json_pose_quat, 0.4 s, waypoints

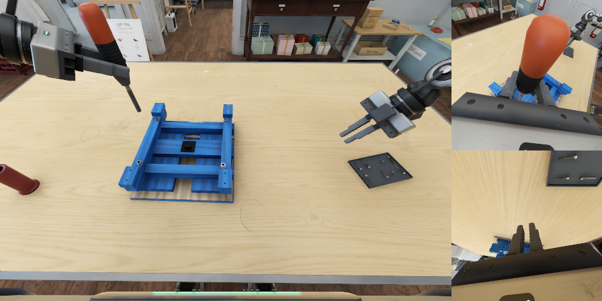R 451 -344 94, 2 52 -85, -91 -35 -23, 12. L 478 221 280, 42 -76 -50, -87 -49 0, 36. Base. Head 0 52. Camera 115 0 460, 61 0 -79, 0 -100 0
{"right": {"position": [0.451, -0.344, 0.094], "rotation": [0.231, -0.811, 0.519, 0.139], "gripper": 0.012}, "left": {"position": [0.478, 0.221, 0.280], "rotation": [0.255, 0.746, -0.437, 0.432], "gripper": 0.036}, "base": [0.000, 0.000, 0.000], "head": [0.001, 0.909]}

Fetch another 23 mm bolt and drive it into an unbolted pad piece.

{"right": {"position": [0.440, -0.376, 0.081], "rotation": [0.121, -0.656, 0.733, 0.129]}, "left": {"position": [0.478, 0.221, 0.281], "rotation": [0.255, 0.746, -0.437, 0.433], "gripper": 0.026}}
